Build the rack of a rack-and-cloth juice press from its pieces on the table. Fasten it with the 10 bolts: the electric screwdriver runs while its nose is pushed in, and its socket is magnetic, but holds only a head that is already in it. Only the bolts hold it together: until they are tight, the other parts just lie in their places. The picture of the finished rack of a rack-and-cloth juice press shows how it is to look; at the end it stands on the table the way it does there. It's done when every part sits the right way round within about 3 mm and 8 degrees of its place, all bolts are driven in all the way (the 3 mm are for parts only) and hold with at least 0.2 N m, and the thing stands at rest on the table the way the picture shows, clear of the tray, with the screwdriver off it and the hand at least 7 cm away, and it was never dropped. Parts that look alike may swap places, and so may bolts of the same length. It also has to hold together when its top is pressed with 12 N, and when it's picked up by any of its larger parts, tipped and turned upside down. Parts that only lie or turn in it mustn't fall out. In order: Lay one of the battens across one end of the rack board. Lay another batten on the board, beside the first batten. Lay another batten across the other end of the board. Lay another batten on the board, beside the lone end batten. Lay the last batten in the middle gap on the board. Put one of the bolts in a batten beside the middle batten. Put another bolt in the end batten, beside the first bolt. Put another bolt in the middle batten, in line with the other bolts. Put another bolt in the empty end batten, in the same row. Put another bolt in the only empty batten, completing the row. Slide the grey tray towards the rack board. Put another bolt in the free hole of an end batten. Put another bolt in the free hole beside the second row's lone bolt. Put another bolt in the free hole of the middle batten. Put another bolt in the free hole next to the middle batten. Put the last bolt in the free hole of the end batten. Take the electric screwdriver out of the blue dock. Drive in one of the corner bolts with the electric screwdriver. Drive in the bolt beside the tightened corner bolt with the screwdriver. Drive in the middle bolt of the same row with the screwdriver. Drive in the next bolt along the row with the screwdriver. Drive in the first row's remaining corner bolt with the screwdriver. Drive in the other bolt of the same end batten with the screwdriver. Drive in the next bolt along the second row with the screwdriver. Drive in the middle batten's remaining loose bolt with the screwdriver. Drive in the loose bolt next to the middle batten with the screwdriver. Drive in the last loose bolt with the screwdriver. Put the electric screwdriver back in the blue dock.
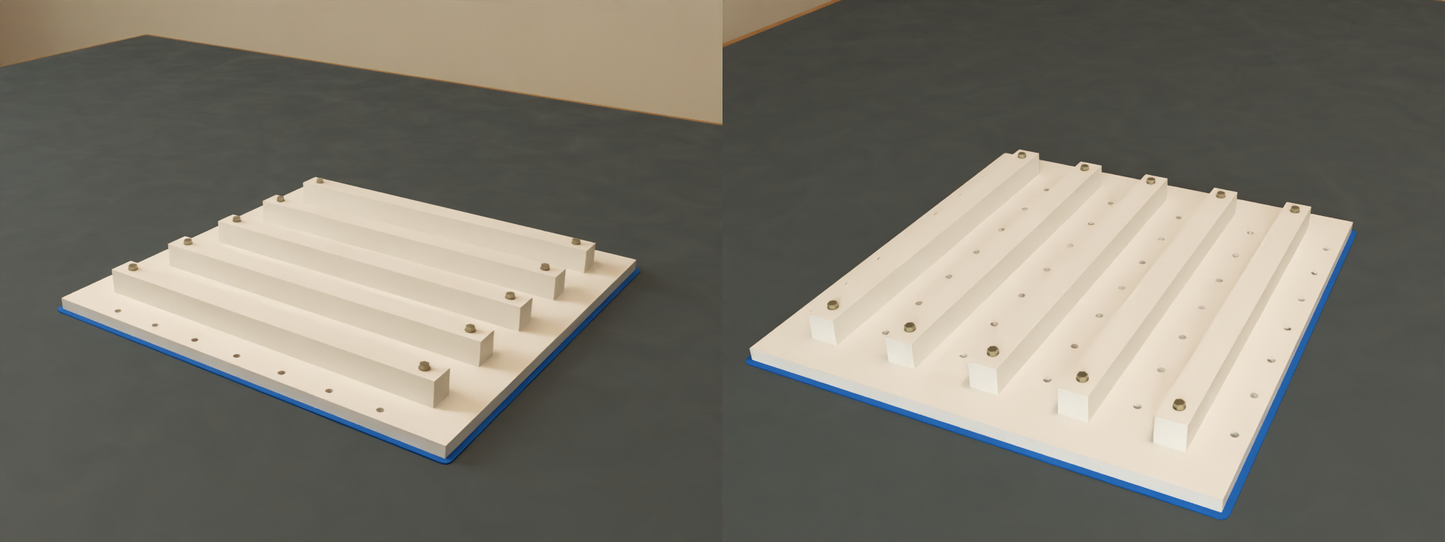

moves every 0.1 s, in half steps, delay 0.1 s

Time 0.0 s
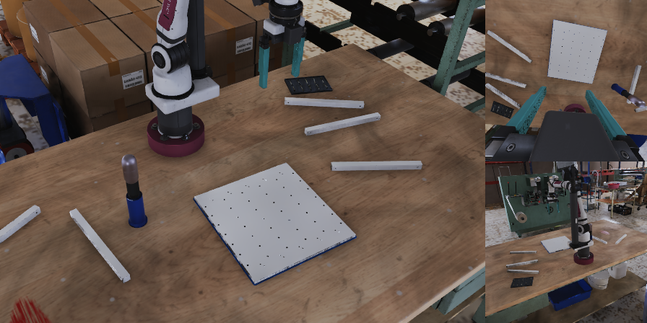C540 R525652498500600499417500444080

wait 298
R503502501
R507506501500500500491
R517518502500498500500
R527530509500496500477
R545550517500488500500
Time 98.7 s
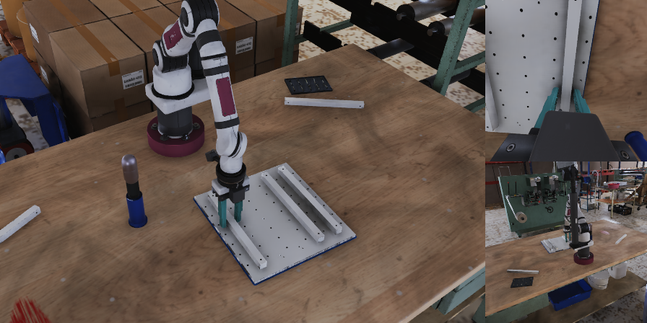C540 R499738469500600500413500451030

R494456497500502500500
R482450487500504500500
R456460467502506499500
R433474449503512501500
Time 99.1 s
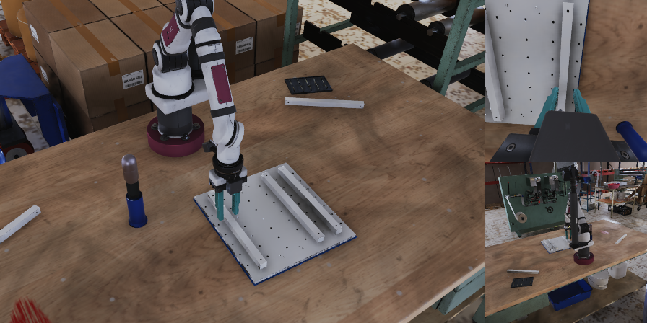C540 R498730467501600499412500452030

R420484440501518502500
R413492437499522503500
R411496436498524501500
R408496435498524501500
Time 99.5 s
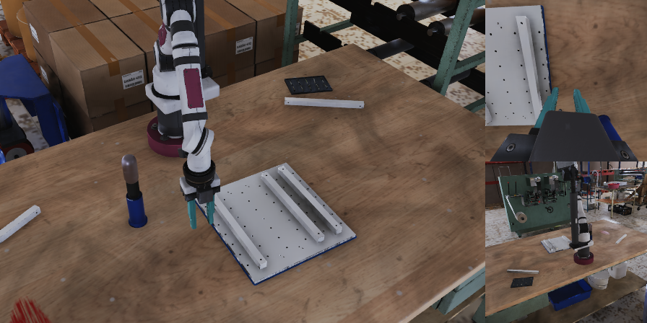C540 R480726454501600500407501464030

R406498436499524503500
R405498439499526503500
R407498442499526503500
R405498450499524503500
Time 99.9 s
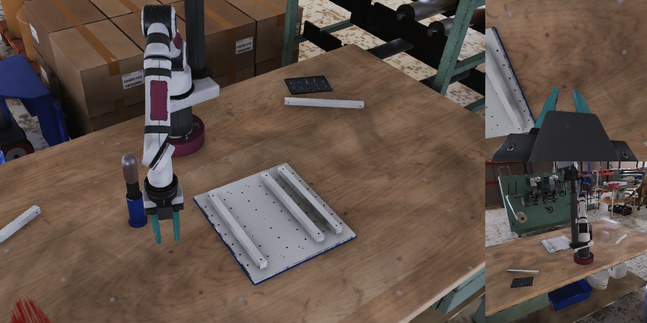C540 R462725442501600500402501481030

R400498459499524503500
R396498468498526501500
R395500475498526501500
R395500484499524503500
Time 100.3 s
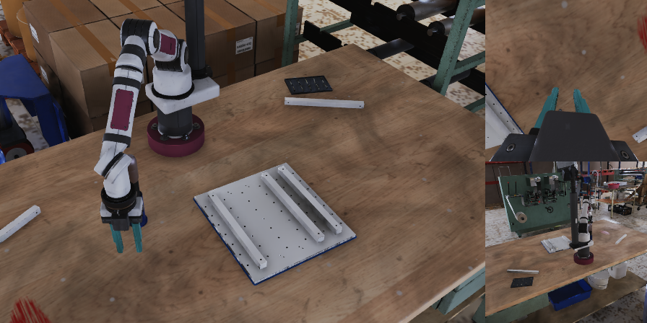C540 R441724434501600500400501498030

R396502495499524503500
R397504506499526503500
R398508517499526503500
R397510526499524503500
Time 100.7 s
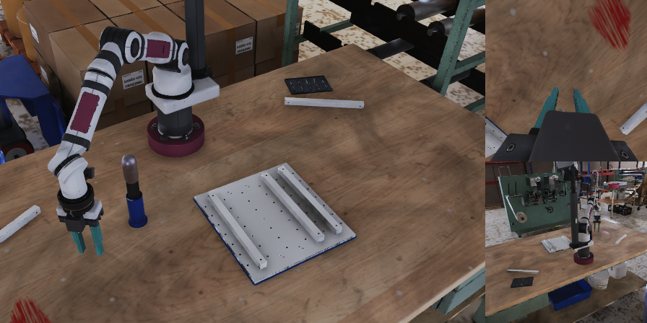C540 R423725433501600500401501514030

R394510535499524503500
R394506539499526503500
R394502543501526502500
R396500547501524502500
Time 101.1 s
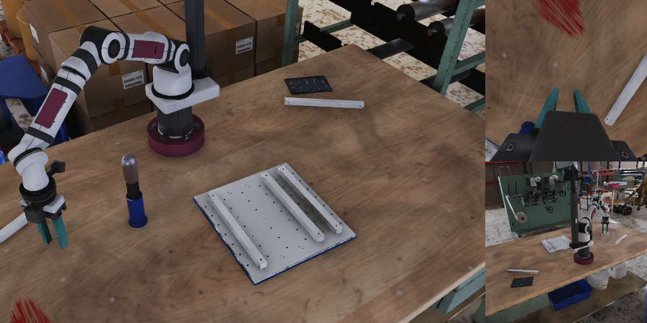C540 R399726441500600499406500533030

R399502548501524502500
R402506546501524502500
R403510543501522502500
R410516540499516503500
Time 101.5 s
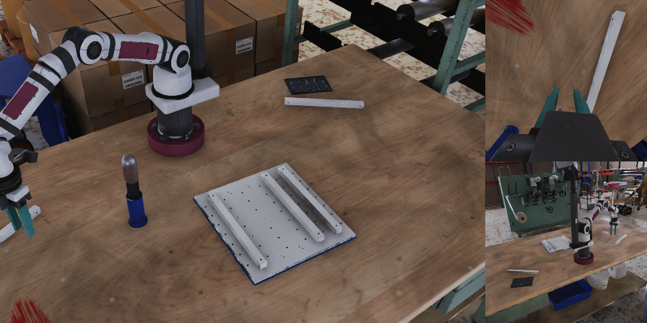C540 R381727449500600500412500547030

R428526531499510503500
R451534519
R477532507
R494526501
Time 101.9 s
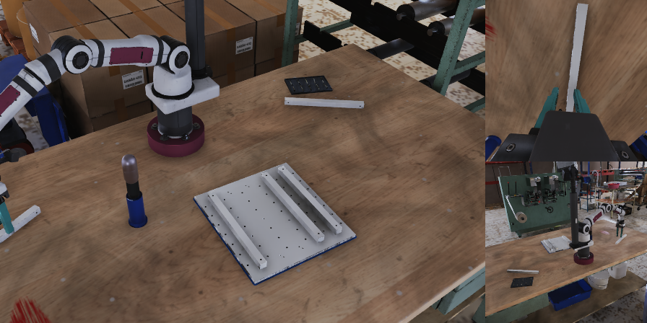C540 R365732456500600500416500554030

R500516500
R500506500500500500500
hold
hold
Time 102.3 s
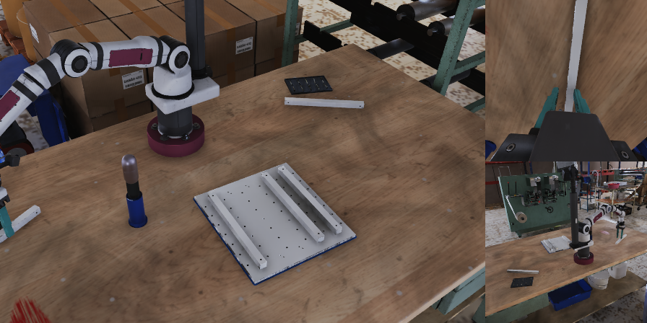C540 R365735456500600500416500554030

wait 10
R499502498
R499508498
R499512498
R499512498
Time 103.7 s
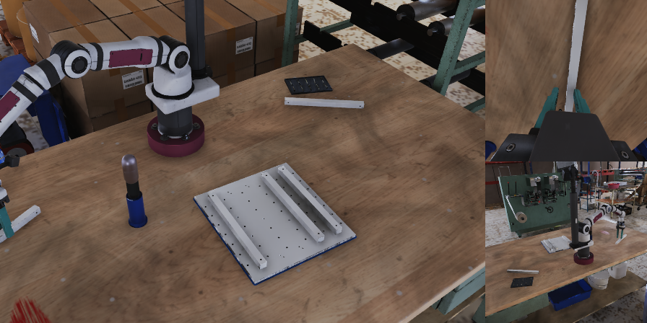C540 R365735456500600500416500554030

R500510500
R496506502
R495508503
R492510506
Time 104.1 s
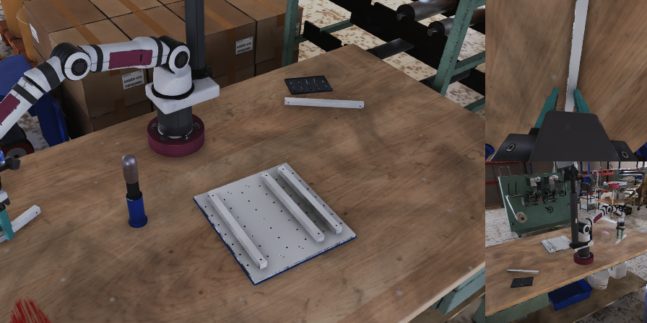C540 R365737456500600500416500554030

R490512507
R488514508
R490518507
R492518506
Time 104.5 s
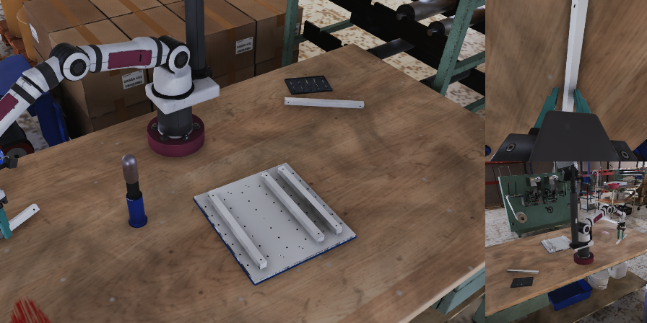C540 R362737457499600500416499554031

R491514505
R491506505
R491504505
R495502503
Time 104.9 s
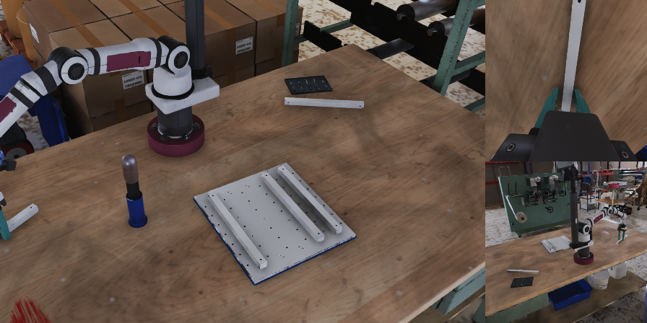C540 R361740458500600500416500554030

hold
hold
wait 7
R500500500500500500470
hold
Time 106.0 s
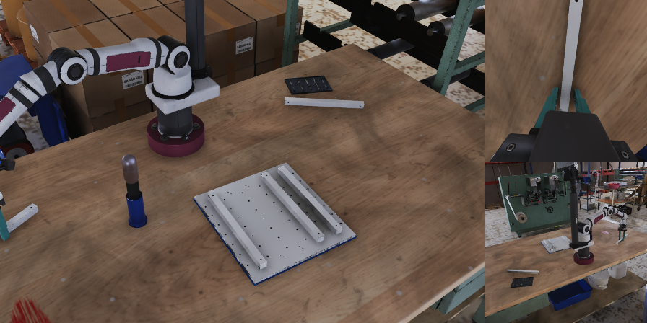C540 R360740459500600500416500554030

hold
hold
hold
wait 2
R502496499
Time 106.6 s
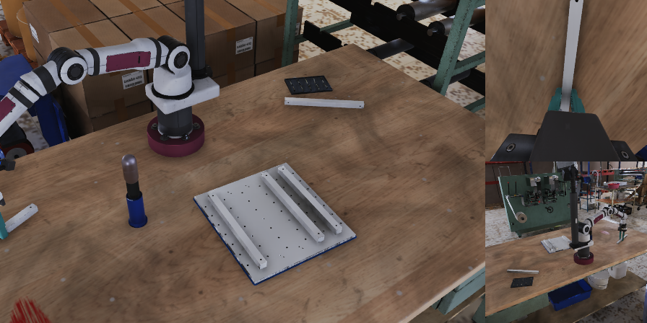C540 R360740459500600500416500554017

R503490501
R502484499
R500476500
R499476498
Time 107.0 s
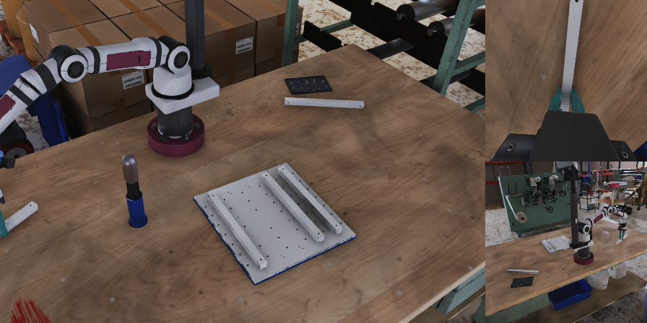C540 R361738459500600500416500554017

R498480501
R500490500
hold
R500498500
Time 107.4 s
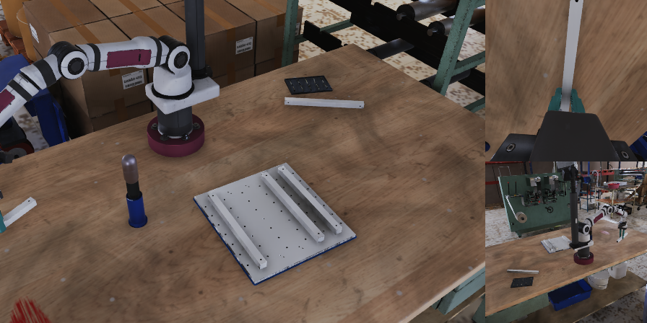C540 R360735459500600500416500554017

hold
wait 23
R500496500
R498490501
R504480498
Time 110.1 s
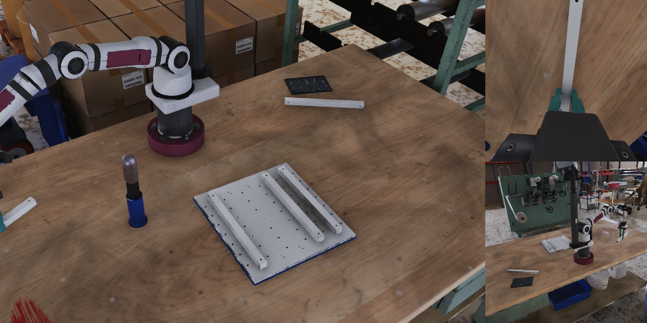C540 R360734459500600500416500554017

R516470492
R540466482500496500500
R568474470500492500500
R592484459500488500500
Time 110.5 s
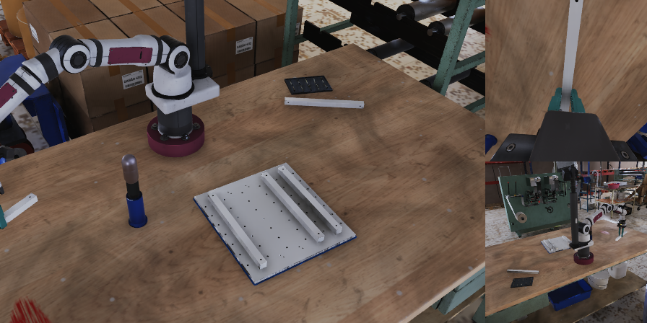C540 R364729457499600499415500553017

R603490456502482499500
R607490454501478497500
R608492456501478497500
R606492457499478498500
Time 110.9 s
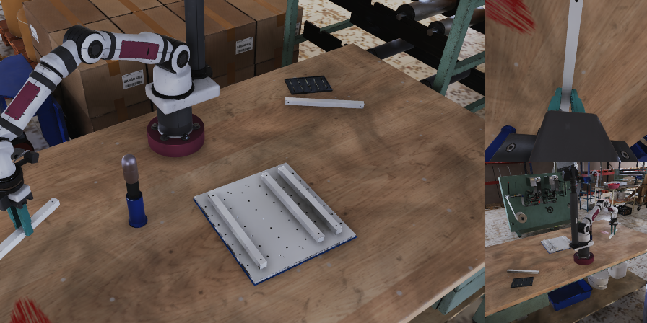C540 R384727448499600500410499543017

R604494457499476498500
R606496457499476498500
R609496459499476498500
R611496463499476498500
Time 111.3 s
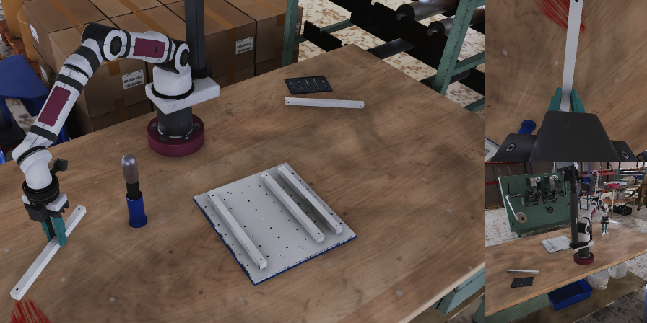C540 R405725440499600500404499528017

R611496470499476498500
R611494479501478497500
R612494490501478497500
R615496501499476498500
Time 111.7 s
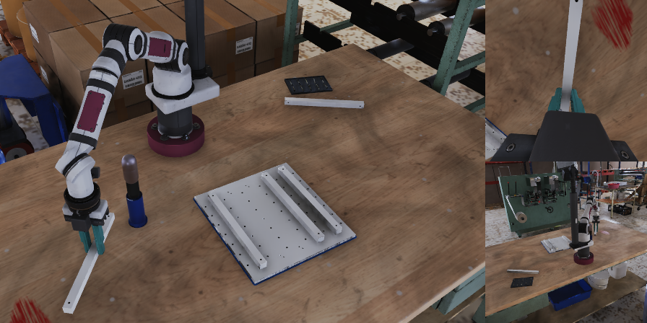C540 R428724433499600500401499511017

R614496511499476498500
R611498519501476497500
R605502529502476499500
R603504539502476499500
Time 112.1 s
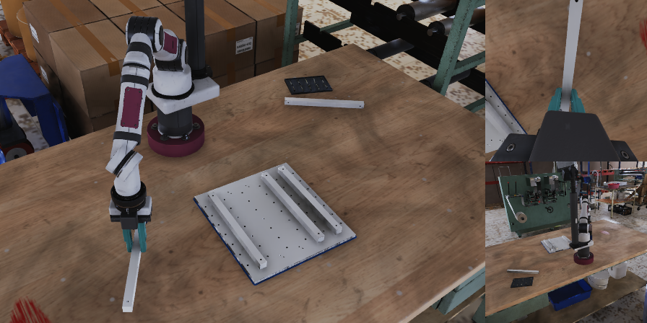C540 R451724435499600499400499495017

R604504545501478497500
R604504552501478497500
R597502560502476499500
R590500566502476499500
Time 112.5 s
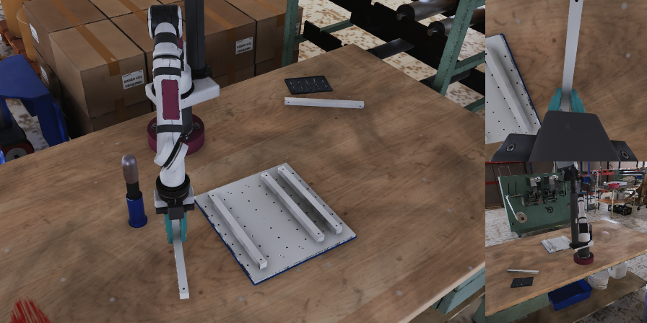C540 R472725444499600499402499479017

R589500567501476497500
R589502569501476497500
R588506569502478499500
R586508570502480499500
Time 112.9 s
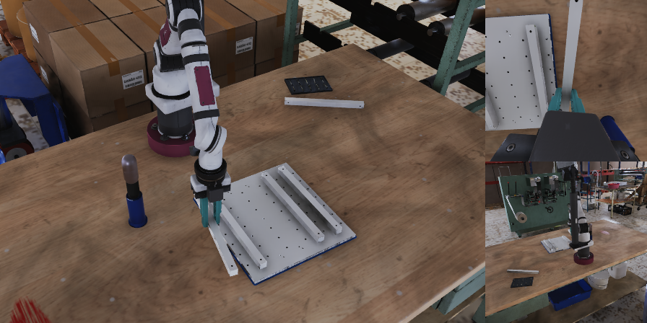C540 R490725457499600498407499462017

R587512572502482499500
R579520565502486499500
R556538548
R534546527503498496500
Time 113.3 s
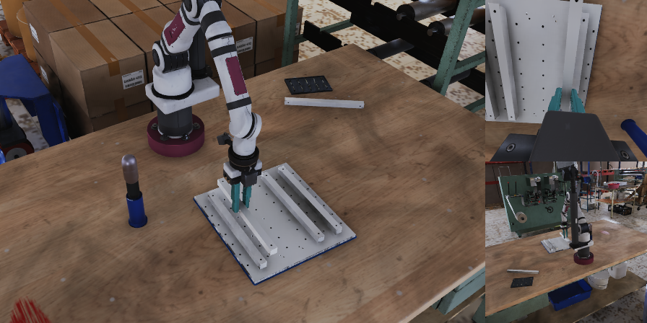C540 R507728471498600498413498451017

R515538512
R505524504
R501514502
R500508500
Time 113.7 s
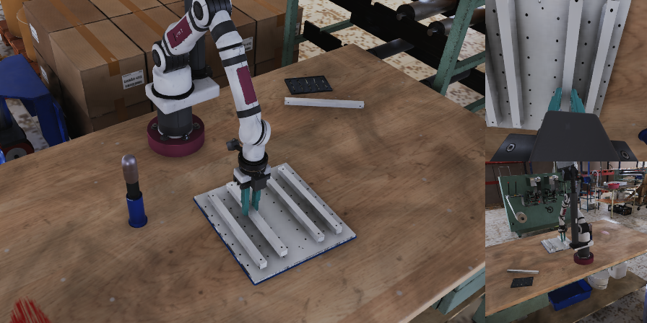C540 R512735475500600500413500450017

hold
hold
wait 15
R497502499
R497504499
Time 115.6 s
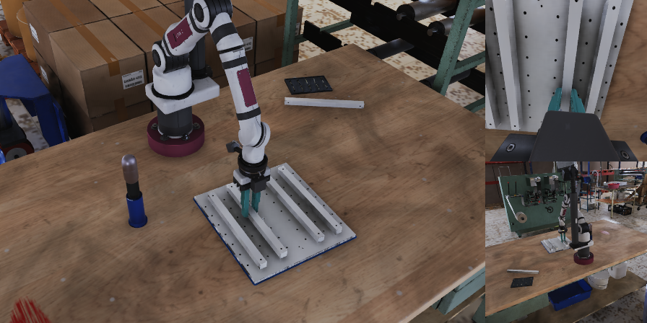C540 R512736475500600500413500450017

R498506501
R500508500
R500508500
R500506500
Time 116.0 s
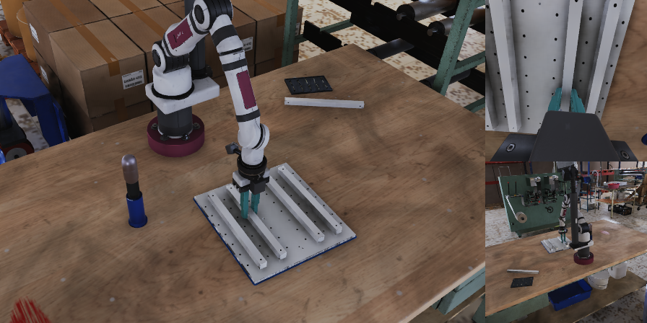C540 R511738475500600499413500450017

hold
R500504500
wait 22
R500504500500500500515
R500504500500500500513
hold
